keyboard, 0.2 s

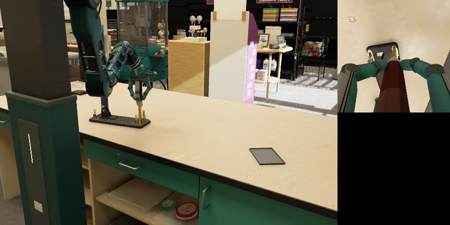R -143 391 1561, 0 100 1, -89 0 -46, 25, tips 0 -21 152, 18 11 151, -17 10 152. Base. Camera 543, 0 28 96, 100 1 0

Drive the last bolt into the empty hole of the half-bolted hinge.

> x15
